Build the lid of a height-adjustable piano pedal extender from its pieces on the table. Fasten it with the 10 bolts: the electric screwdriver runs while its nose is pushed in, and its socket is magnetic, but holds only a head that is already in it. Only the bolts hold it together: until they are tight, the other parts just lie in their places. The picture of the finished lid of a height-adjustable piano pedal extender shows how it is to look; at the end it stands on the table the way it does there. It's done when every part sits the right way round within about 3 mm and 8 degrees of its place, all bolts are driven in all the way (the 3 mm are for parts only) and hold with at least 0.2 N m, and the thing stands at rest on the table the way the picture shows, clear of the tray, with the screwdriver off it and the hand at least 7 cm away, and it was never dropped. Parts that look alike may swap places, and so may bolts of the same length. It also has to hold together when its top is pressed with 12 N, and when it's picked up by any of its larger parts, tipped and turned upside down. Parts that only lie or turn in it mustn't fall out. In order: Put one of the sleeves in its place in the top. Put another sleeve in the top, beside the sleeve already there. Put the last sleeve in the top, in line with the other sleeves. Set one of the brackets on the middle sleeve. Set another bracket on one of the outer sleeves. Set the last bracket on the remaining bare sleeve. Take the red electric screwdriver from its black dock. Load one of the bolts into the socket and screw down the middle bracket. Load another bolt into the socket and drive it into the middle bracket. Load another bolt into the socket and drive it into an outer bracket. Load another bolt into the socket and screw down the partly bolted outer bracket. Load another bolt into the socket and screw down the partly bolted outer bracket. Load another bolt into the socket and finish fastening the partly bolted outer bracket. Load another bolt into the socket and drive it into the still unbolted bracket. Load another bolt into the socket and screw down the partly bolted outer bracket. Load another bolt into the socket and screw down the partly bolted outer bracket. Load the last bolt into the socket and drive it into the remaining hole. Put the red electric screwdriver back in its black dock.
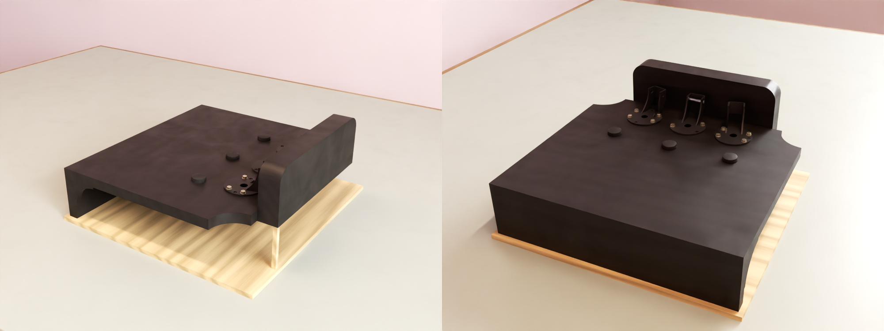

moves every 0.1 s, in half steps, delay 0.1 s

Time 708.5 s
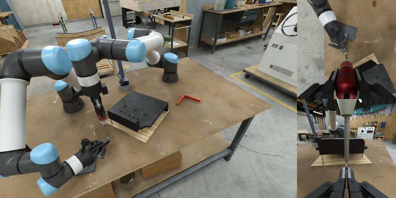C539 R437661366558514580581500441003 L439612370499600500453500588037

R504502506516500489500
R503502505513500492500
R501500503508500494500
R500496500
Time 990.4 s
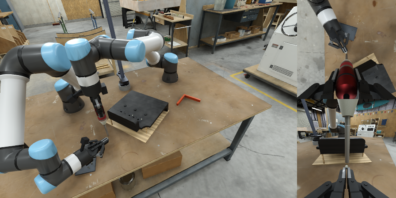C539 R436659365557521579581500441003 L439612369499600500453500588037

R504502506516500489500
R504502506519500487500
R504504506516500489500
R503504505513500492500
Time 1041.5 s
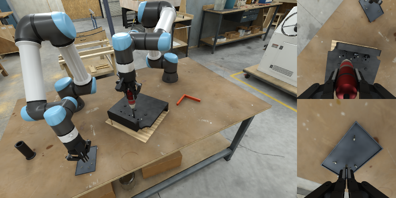C539 R412671347516598488561500579002 L470617402501600501407500537037

hold
hold
hold
hold
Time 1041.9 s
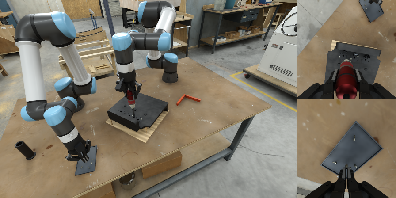C539 R412671347516598488561500579002 L470617402501600501407500537037

hold
hold
hold
hold
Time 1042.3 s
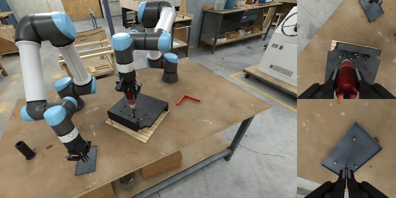C539 R412671347516598488561500579002 L470617402501600501407500537037

hold
hold
hold
hold
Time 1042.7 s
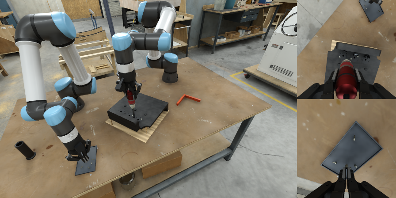C539 R412671347516598488561500579002 L470617402501600501407500537037

hold
hold
hold
hold
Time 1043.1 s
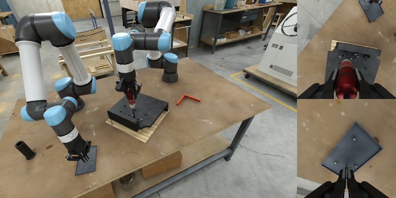C539 R412671347516598488561500579002 L470617402501600501407500537037

hold
hold
R502494501502502501500
R501482503504504501500 L500506500
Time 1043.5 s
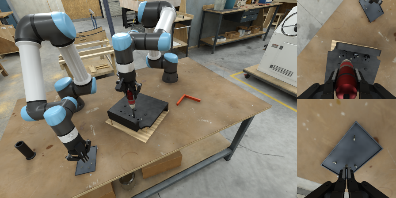C539 R412671347516598488561500579002 L470617402501600501407500537037

R503480505510508501500 L500508500
R506486506520514502500
R508494507528518505500
R510496508530520506500
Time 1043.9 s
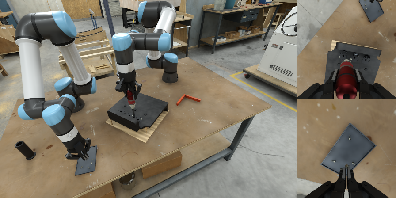C539 R413667348514599497568493573002 L470618402501600501407500537037

R510496508532522504500 L499508502
R510496508532522504500
R510496508532522504500 L499508502
R512496508530522504500
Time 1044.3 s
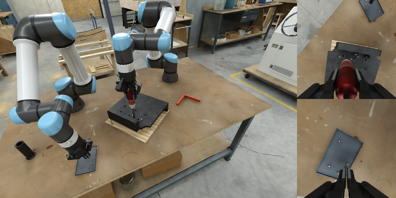C539 R415667350512598517579480558002 L470618402501600500407501537037

R514496509530522504500
R514498509532522504500 L499508502
R514498509532520504500
R513496506532520504500
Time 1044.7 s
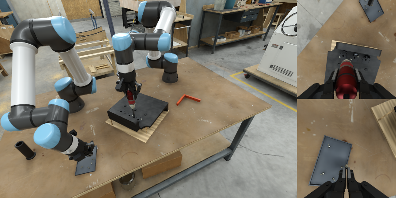C539 R418666351513592537588472538002 L470618402501600500407501537037

R513496506530522504500
R511496506530522504500
R511496506531522502500
R513496506533522502500
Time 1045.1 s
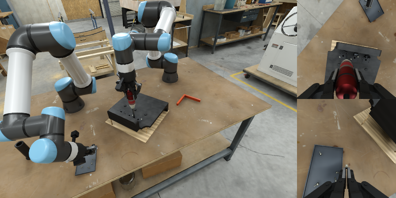C539 R420665353518582554593469517002 L470618402501600500407501537037

R513496506532522504500
R513496506530522504500
R513496506530522504500
R513496506532522504500
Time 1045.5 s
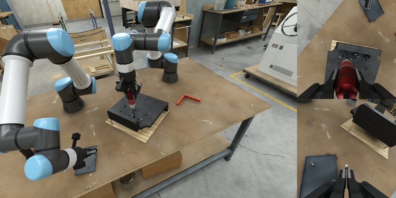C539 R423664354526569568595470494002 L470618402501600500407501537037

R513496506532522504500
R513496506531522502500
R513496506531522502500
R513496506530522504500
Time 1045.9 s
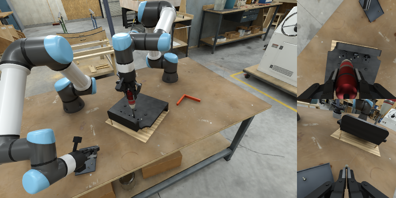C539 R426663356536553577593477472002 L470618402501600500407501537037

R513496504530520504500
R513494504530520504500
R511496506532522504500
R509494505530522504500
